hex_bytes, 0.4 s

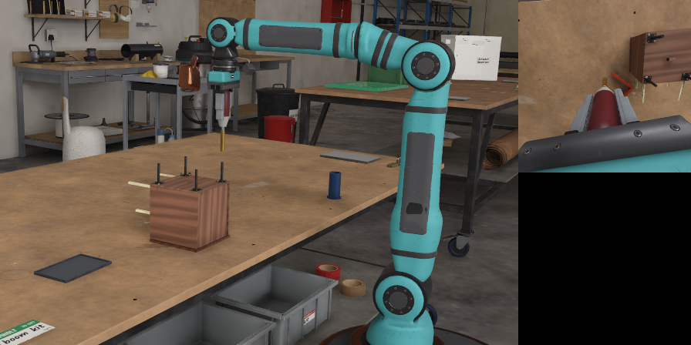R -91 246 1888, 0 100 0, -38 0 -93, 34. Base. Camera 555, 1 21 98, 100 -3 0

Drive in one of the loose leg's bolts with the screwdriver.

5F4C147108137F676AFF8800800800
